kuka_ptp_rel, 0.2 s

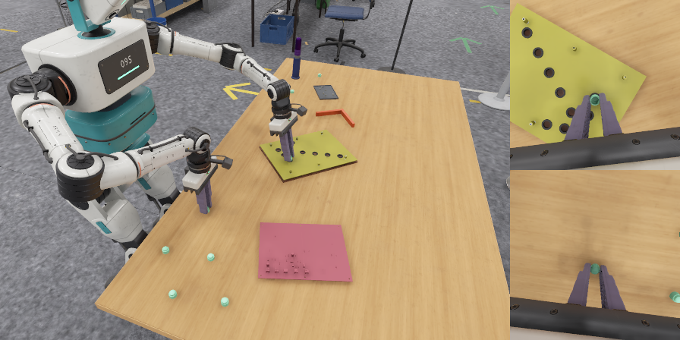R joints 79 33 -98 103 78 -79 72, 426 -119 20, 0 1 -100, 0 -100 -1, 19. L joints 69 33 -76 74 67 -77 30, 606 214 33, 22 -4 -98, -17 -99 0, 18. Torso joints 330. Base. Camera 825 -743 783, -27 72 -64, 94 35 0

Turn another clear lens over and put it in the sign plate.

R: PTP_REL {A1 -0.01, A2 0.00, A3 0.00, A4 -0.06, A5 0.02, A6 0.02, A7 -0.07}
R: GRIP(13.7)
L: PTP_REL {A1 0.60, A2 -1.86, A3 -0.17, A4 -3.32, A5 0.91, A6 -1.43, A7 -1.56}
L: GRIP(0.0)
